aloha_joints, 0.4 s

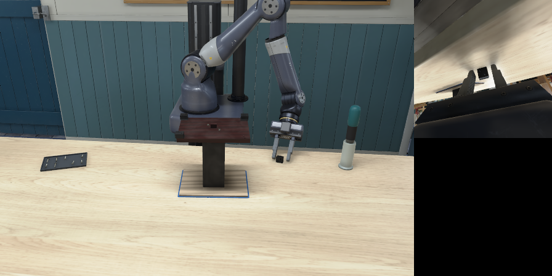R joints -74 54 105 -70 49 -29, 312 321 16, 68 -18 -71, 26 97 0, 38. Torso joints 466. Base. Camera 1507 201 649, -90 -10 -43, -11 99 -1
[-1.295, 0.945, 1.825, -1.225, 0.847, -0.507, 0.35, 0.466, 0.000, 0.000, 0.000]

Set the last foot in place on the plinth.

[-1.297, 0.946, 1.826, -1.224, 0.848, -0.505, 0.00, 0.466, 0.000, 0.000, 0.000]
